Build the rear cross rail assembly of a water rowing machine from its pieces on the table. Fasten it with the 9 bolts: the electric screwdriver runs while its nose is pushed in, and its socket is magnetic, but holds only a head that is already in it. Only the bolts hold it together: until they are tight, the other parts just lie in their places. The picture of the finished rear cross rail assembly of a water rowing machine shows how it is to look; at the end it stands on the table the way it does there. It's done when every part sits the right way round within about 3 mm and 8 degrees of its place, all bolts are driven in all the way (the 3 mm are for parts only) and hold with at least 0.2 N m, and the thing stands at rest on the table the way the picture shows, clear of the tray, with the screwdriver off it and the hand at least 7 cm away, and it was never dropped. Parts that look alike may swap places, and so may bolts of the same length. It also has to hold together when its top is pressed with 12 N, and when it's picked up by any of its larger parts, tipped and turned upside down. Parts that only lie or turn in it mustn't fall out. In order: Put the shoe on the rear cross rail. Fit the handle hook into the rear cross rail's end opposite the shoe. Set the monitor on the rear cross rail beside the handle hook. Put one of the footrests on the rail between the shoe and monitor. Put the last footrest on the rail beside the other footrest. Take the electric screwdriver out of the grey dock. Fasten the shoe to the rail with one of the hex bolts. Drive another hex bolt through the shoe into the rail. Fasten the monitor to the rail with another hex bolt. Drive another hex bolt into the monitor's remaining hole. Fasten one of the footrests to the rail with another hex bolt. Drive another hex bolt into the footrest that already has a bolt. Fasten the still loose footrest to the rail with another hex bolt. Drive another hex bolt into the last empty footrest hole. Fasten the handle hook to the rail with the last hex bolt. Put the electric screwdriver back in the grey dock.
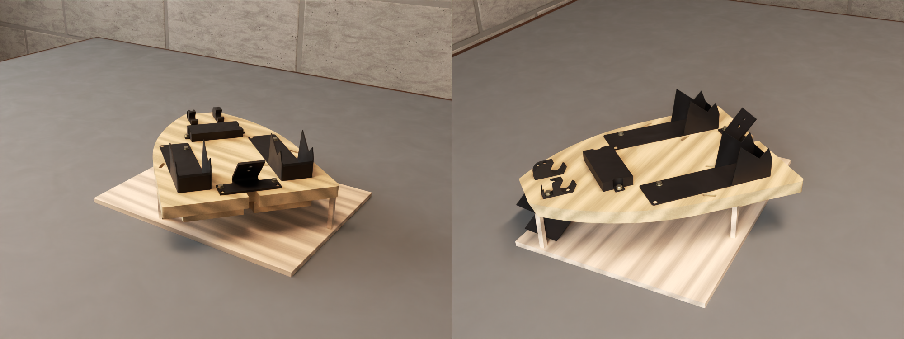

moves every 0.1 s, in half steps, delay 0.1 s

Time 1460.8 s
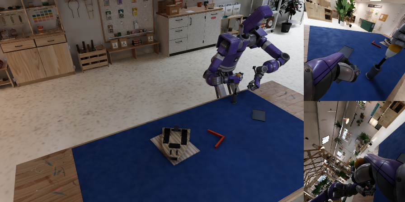C533 R680716661581495559558495419000t536563603i520535570m505534569r491532564e626745723 L700755665427568500486485598000t535435602i521458564m505460564r490462558e797713728

R501510503
R499510502
R498506499
hold
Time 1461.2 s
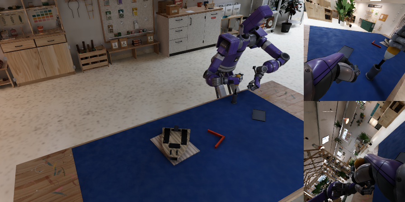C533 R680718661581495559558495419000t536563603i520535570m505534569r491532564e627745723 L700755665427568500486485598000t535435602i521458564m505460564r490462558e797713728

R500500500m500510492
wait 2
R500500500
R502514501
R501532503
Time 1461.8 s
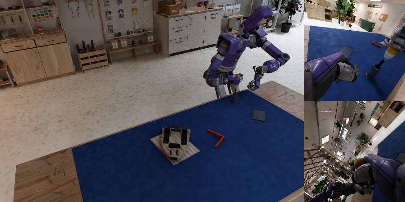C533 R680719661581496559558495419000t536563603i520536570m505534570r491532564e627745723 L700755665427568500486485598000t535435602i521458564m505460564r490462558e797713728

R501548503m501510491
R499552502
R499548502
R498540499
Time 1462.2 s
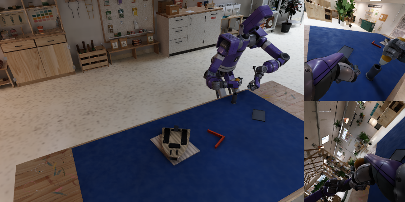C533 R680729661581495559558495419000t536563603i520536570m506534569r491532564e629747725 L700755665427568500486485598000t535435602i521458564m505460564r490462558e797713728

R500524500m500510491
R500508500
hold
hold
hold
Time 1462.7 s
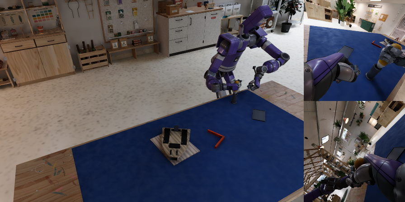C533 R680733661581495559558495419000t536563603i520536570m506534569r491532564e630747726 L700755665427568500486485598000t535435602i521458564m505460564r490462558e797713728

R500500500
R500504500m499510491
R500508500
R502508501
R500510500
